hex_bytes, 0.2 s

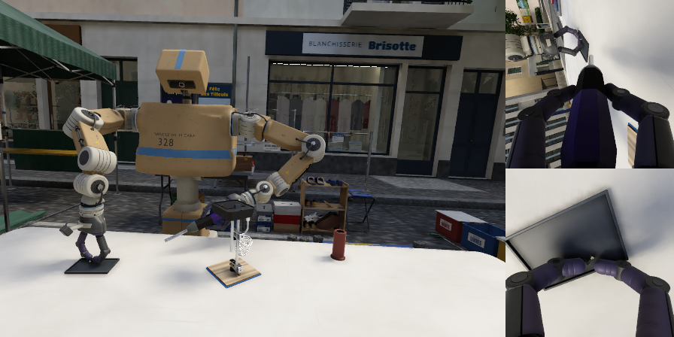R -464 402 717, -4 100 2, -93 -5 37, 9, tips 0 -13 130, 0 12 131. L -145 308 843, -83 35 -44, 32 94 14, 27, tips 0 23 145, 0 -20 146. Base. Camera 409, 1 14 99, 100 -4 0

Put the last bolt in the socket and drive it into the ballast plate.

8037F881B800800800ED2800800800800800800800800800800800800E6F800800800800800800800800800
